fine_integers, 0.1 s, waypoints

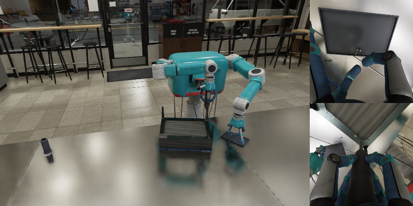R 422 -68 244, -2 2 -100, -95 32 2, 25, tips 0 -19 122, 18 0 122, 0 19 122, -19 0 122. L 554 75 51, 0 0 -100, 6 100 0, 7, tips 0 11 111, 96 0 109, 0 -10 111, -96 0 109. Base. Camera 1484 -544 793, -89 12 -45, 15 99 -3
42172,-6795,24359,18222,-25501,-394,2516,0,-1907,12223,1829,0,12209,0,1949,12214,-1930,0,12199,55450,7456,5105,-884,-31377,23,740,0,1057,11101,9593,0,10871,0,-1023,11115,-9578,0,10901,0,0,0

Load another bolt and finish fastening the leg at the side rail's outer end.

42372,-6936,24099,18224,-25497,-402,1078,-100,684,10535,-1472,200,9906,-200,-1566,9604,1470,200,9796,55422,7401,5158,-1121,-31368,98,847,0,1143,11107,9621,0,10845,0,-1098,11123,-9598,0,10783,-19,1,0
